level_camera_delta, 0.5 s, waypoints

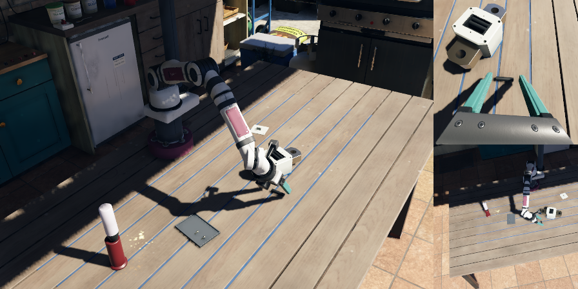R 156 824 985, 35 80 48, 80 0 -60, 60. Camera 860, -2 56 83, 100 4 0

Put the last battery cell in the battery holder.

R495511496543501467500
